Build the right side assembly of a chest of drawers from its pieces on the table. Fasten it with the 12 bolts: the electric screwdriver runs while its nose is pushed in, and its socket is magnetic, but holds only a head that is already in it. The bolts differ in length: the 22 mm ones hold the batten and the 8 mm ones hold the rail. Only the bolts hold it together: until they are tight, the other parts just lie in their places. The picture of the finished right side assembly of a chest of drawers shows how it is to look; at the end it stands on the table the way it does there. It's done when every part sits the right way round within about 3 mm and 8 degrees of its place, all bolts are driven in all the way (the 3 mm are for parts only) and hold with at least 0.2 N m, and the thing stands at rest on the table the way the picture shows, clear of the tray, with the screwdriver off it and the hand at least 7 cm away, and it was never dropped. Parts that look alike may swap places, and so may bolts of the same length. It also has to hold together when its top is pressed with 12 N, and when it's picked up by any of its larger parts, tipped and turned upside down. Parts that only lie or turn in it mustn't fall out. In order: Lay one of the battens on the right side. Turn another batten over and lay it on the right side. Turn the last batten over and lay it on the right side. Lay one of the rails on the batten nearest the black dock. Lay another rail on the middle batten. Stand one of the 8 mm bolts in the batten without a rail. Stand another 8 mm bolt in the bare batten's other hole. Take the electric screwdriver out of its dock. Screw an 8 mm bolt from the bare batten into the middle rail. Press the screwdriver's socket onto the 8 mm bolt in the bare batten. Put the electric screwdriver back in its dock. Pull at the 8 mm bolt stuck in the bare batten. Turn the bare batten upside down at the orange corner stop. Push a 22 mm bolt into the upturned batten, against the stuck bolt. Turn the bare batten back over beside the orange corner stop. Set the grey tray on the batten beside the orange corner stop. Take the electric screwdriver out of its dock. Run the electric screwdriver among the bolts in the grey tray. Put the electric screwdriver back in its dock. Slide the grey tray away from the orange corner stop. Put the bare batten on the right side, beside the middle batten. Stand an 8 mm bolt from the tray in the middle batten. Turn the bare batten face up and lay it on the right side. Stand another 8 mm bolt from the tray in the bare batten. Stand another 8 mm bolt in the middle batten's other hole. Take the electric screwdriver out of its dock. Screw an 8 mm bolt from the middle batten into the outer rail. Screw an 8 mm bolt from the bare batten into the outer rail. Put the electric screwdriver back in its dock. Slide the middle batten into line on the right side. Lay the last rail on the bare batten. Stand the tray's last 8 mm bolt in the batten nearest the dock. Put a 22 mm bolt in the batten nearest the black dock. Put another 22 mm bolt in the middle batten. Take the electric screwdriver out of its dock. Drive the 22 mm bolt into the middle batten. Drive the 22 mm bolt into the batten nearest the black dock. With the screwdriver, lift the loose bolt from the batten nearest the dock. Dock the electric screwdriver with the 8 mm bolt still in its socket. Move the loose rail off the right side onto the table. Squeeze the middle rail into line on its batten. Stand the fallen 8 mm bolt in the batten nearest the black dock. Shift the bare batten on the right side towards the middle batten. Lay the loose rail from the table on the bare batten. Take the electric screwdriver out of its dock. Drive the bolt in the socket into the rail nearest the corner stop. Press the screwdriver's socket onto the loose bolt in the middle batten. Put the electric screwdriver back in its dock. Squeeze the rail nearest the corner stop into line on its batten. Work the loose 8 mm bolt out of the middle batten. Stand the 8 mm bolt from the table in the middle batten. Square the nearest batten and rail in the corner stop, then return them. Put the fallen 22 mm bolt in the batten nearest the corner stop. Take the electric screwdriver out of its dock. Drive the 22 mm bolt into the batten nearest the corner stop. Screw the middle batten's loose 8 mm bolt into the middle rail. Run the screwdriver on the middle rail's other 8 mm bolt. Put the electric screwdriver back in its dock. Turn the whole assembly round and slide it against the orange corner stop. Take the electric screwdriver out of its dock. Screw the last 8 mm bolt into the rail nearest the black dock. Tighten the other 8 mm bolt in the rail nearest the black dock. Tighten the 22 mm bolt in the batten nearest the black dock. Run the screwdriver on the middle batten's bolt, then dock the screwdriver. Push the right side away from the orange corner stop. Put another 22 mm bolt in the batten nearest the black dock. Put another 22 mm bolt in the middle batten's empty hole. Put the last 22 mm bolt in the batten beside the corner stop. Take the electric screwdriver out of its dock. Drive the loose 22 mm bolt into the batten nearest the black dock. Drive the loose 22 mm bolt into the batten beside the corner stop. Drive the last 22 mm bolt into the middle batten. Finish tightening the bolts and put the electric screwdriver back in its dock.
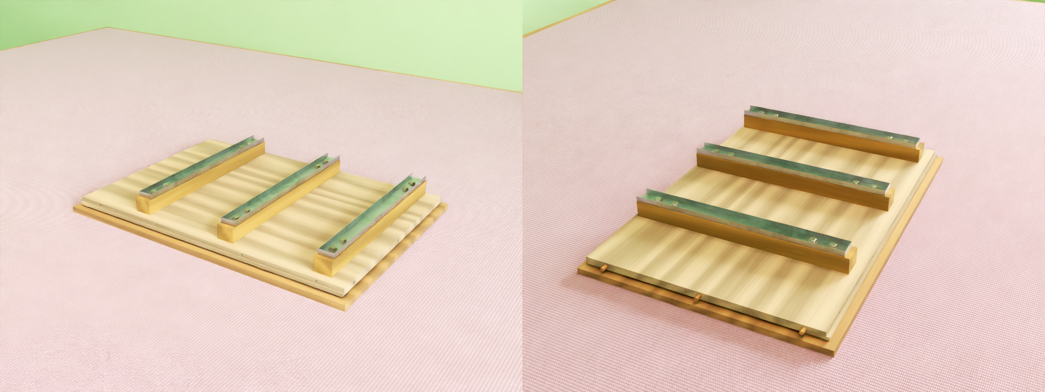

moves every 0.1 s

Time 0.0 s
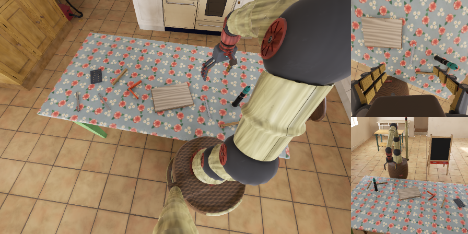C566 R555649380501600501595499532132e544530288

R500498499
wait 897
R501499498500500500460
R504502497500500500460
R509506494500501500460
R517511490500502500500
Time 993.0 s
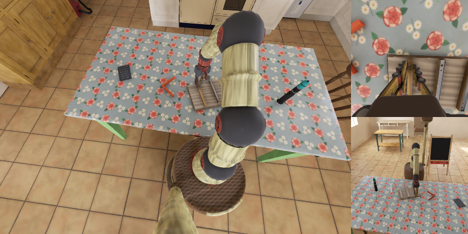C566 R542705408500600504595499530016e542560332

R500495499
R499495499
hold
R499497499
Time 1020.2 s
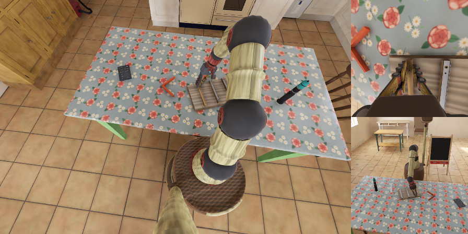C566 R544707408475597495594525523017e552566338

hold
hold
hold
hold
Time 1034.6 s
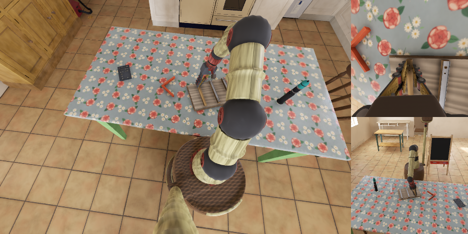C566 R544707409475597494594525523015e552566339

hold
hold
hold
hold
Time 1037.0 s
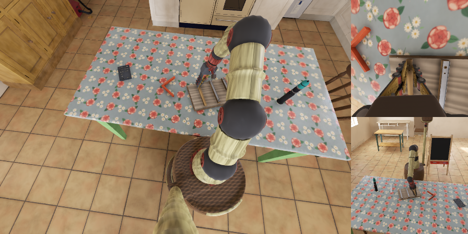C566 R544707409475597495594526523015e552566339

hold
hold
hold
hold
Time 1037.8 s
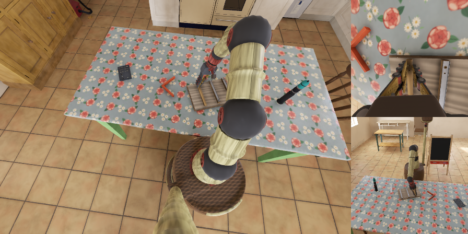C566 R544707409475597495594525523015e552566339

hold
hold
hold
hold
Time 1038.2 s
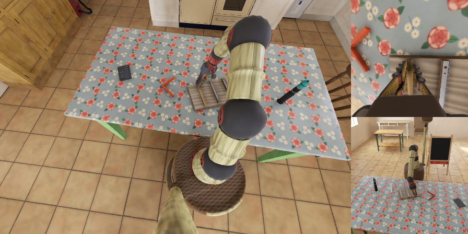C566 R544707409475597495594526523015e552566339

hold
hold
hold
hold
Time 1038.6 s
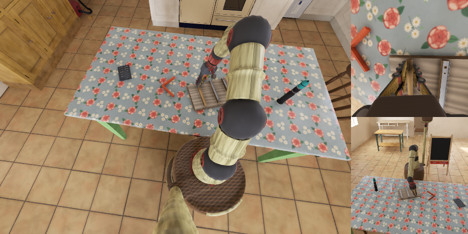C566 R544707409475597494594526523015e552566339

hold
hold
hold
hold
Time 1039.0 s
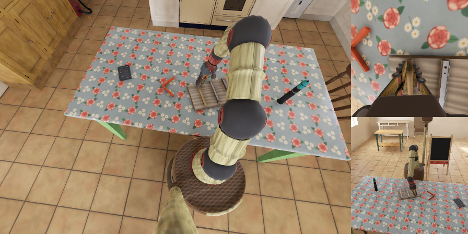C566 R544707409475597495594525523015e552566339

hold
hold
R499500499500500500492
hold
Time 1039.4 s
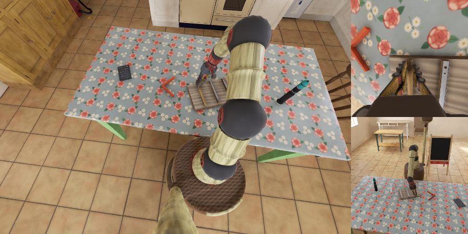C566 R544707409475597494594526523015e552566339

hold
hold
hold
hold
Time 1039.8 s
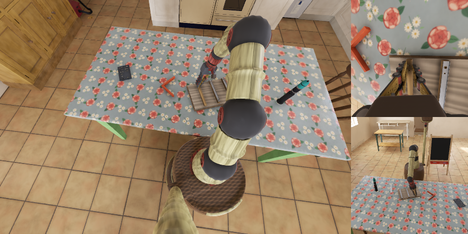C566 R544707409475597494594526523014e552566339

hold
hold
hold
hold
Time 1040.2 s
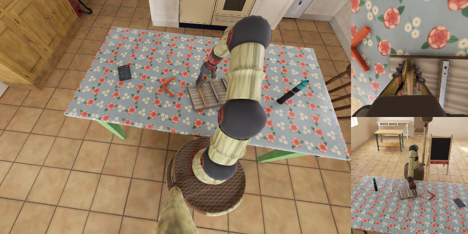C566 R544707409475597494594525523014e552566339

hold
hold
hold
hold
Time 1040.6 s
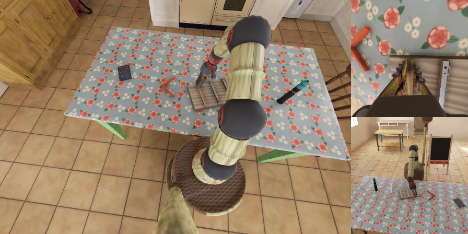C566 R544707409475597494594525523014e552566339

hold
hold
hold
hold
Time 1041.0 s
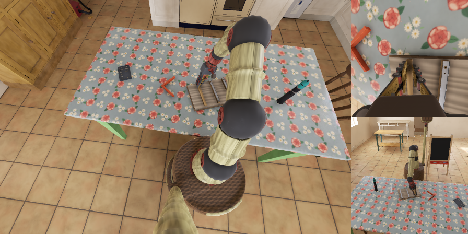C566 R544707409475597494594526523014e552566339

hold
hold
hold
hold
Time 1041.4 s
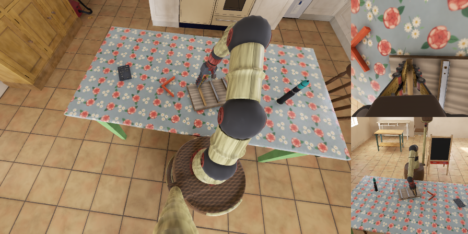C566 R544707409475597494594526523014e552566339

hold
hold
hold
hold
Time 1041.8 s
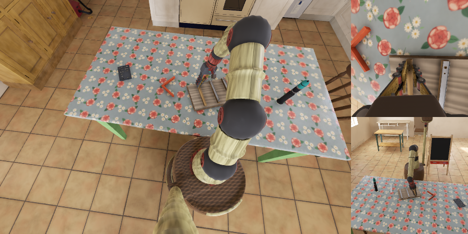C566 R544707409475597494594526523014e552566339

hold
hold
hold
hold
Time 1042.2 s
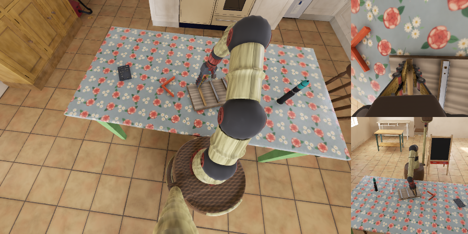C566 R544707409475597494594526523014e552566339

hold
hold
hold
hold
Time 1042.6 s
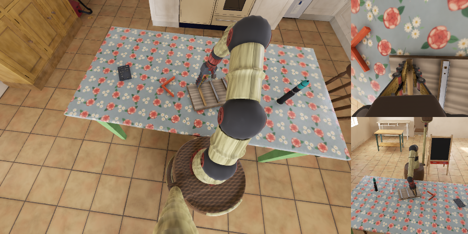C566 R544707409475597494594526523014e552566339

hold
hold
hold
hold
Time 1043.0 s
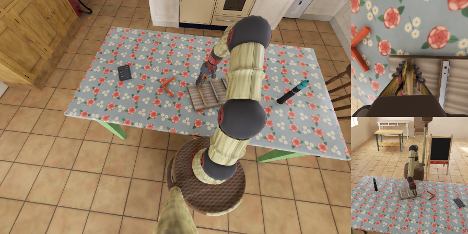C566 R544707409475597494594526523014e552566339

hold
hold
hold
hold
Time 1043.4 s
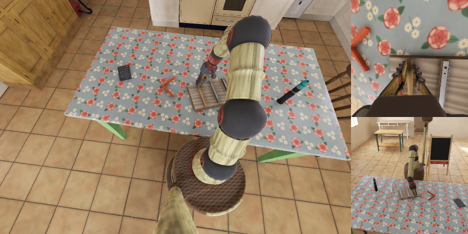C566 R544707409475597494594526523014e552566339

hold
hold
hold
hold
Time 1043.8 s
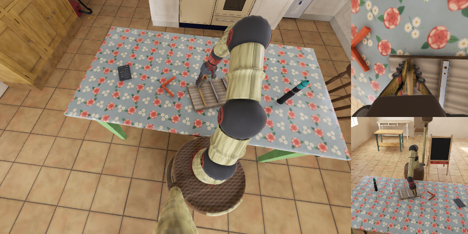C566 R544707409475597494594526523014e552566339

hold
hold
hold
hold
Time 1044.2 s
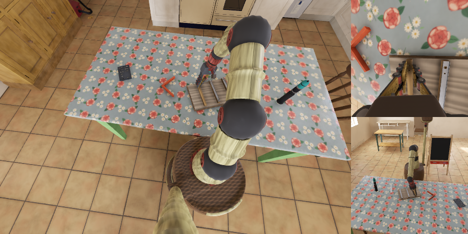C566 R544707409475597494594526523014e552566339

hold
hold
hold
hold
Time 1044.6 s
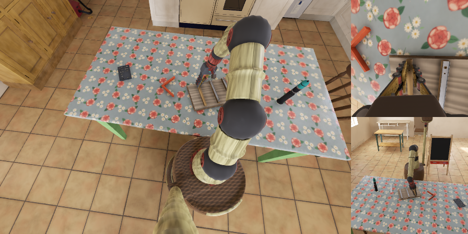C566 R544707409475597494594526523014e552566339

hold
hold
hold
hold
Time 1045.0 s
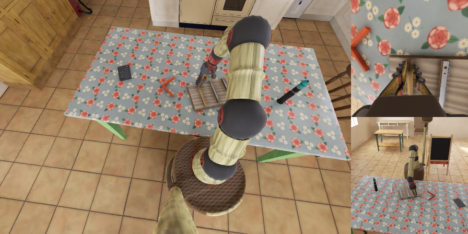C566 R544707409475597494594526523014e552566339

hold
hold
hold
hold
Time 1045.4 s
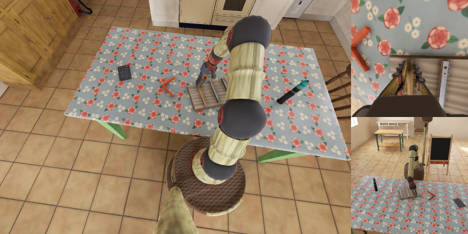C566 R544707409475597494594525523014e552566339

hold
hold
hold
hold
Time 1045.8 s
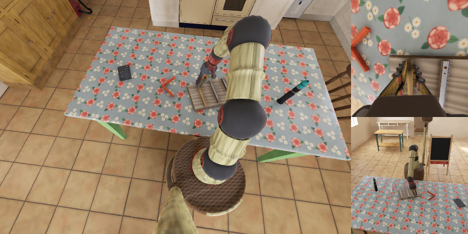C566 R544707409475597494594526523014e552566339

hold
hold
hold
hold
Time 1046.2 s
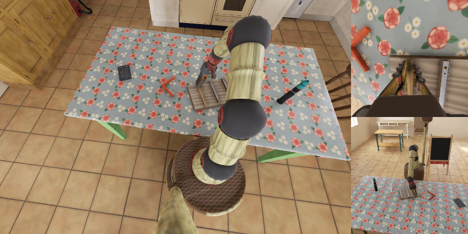C566 R544707409475597494594526523014e552566339

hold
hold
hold
hold
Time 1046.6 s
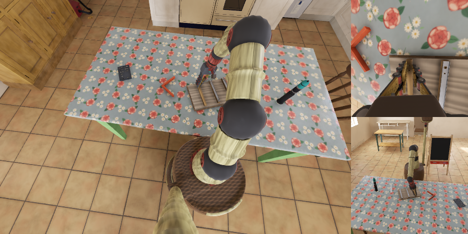C566 R544707409475597494594526523014e552566339

hold
hold
hold
hold
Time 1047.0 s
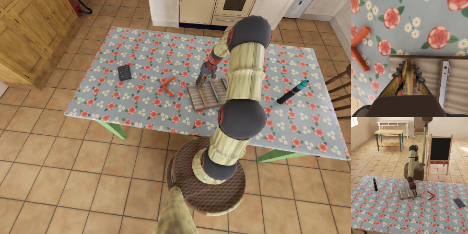C566 R544707409475597494594526523014e552566339

hold
hold
hold
hold
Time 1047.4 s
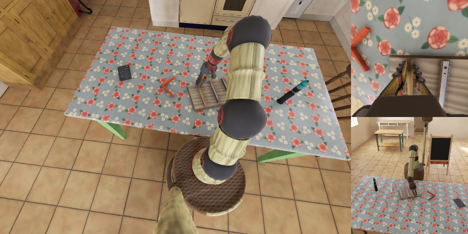C566 R544707409475597494594525523014e552566339

hold
hold
hold
hold
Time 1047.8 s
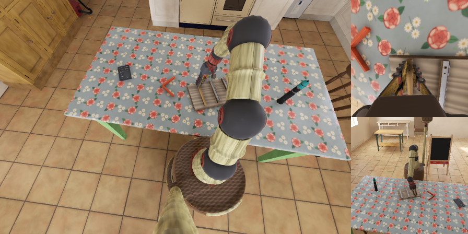C566 R544707409475597494594526523014e552566339

hold
hold
hold
hold
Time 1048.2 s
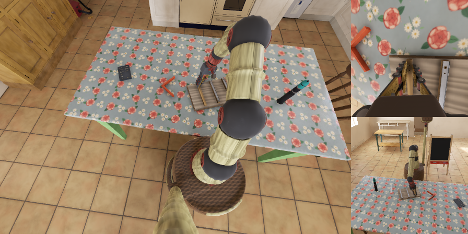C566 R544707409475597494594525523014e552566339

hold
hold
hold
hold
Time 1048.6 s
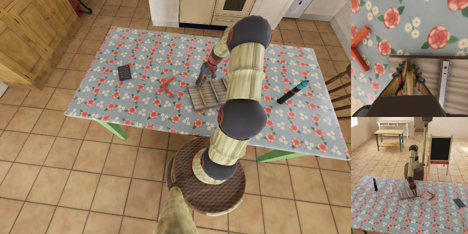C566 R544707409475597494594525523014e552566339

hold
hold
hold
R499500498
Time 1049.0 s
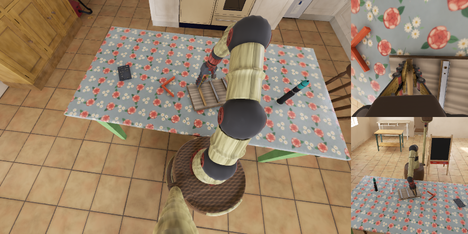C566 R544707409475597494594526523014e552566339

hold
hold
R499500498500501500500
hold
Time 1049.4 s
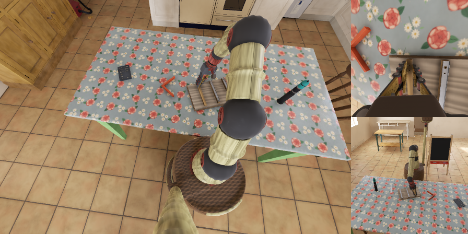C566 R544707409475597495594525523014e552566339

hold
hold
hold
hold
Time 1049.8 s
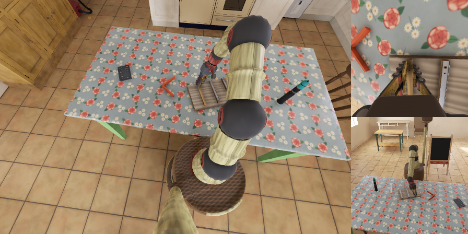C566 R544707409475597495594525523014e552566339

hold
hold
hold
hold
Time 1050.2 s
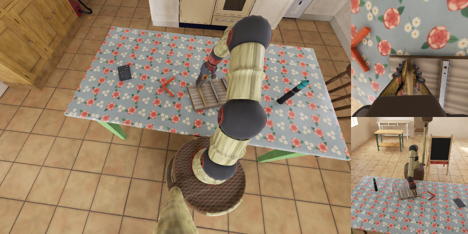C566 R544707409475597495594525523014e552566339

R499500498500500500514
R499500498500500500507
hold
hold
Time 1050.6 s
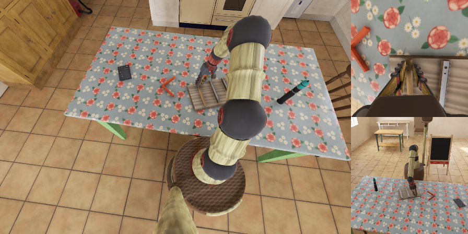C566 R544707409475597495594525523022e552566338

R500499499
hold
R500498499
hold
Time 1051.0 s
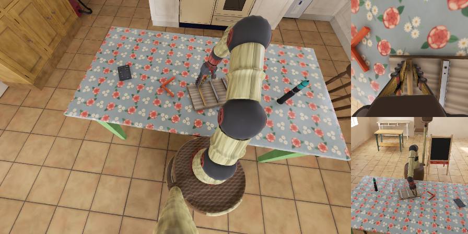C566 R544707409475597495594525523021e552566339

R500497499
R500496499
R499495499500500499500
R499495498501500498500
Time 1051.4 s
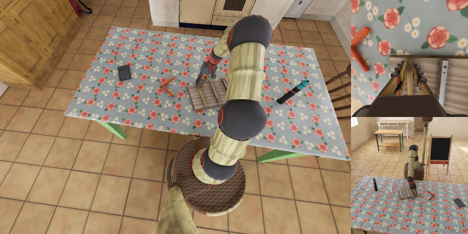C566 R544706409476597495594525523021e551565338

R499496498501500496500
R499496498501500494500
R497496499502500493500
R496496499502500492500
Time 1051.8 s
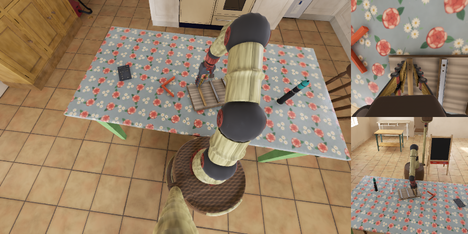C566 R544705408484599497596516523021e549563336

R497497498502500492500
R497497498502500492500
R497497498502500492488
R497498498502500493500
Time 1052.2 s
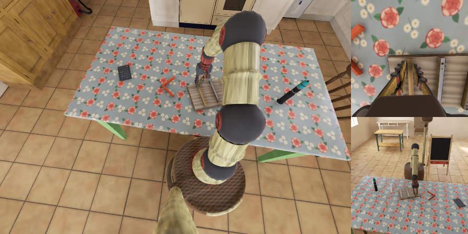C566 R543705408496600500597504524021e544561334

R498499499501500495500
R498499499501500496500
R499500499
hold
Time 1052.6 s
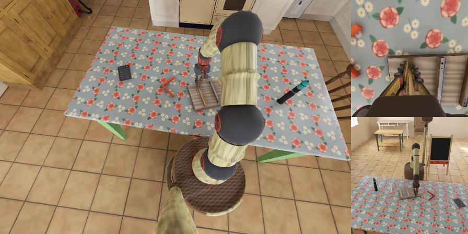C566 R542705408500600501597499524009e542560334

R500500499
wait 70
R500498499
hold
hold
hold
R500499499
hold
R500499498
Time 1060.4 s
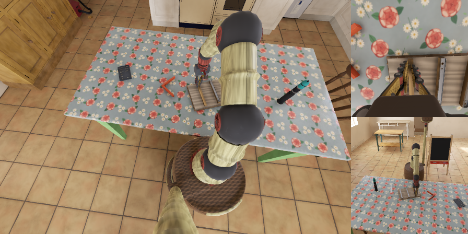C566 R542706408500600501597500524009e542561334

hold
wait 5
R500499499
R500499500
R500499500
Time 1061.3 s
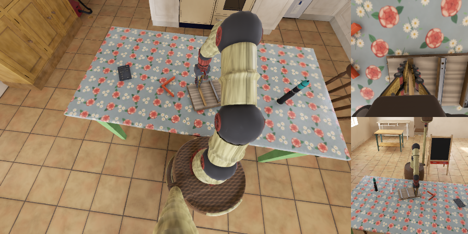C566 R542706408500600501597500524009e542561334

R500499499
R500500498
hold
R500500499
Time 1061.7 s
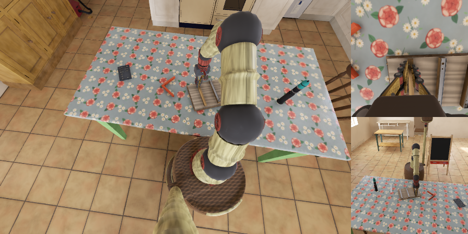C566 R542706408500600501597500524009e542561334

R499500499
hold
R500498499
hold
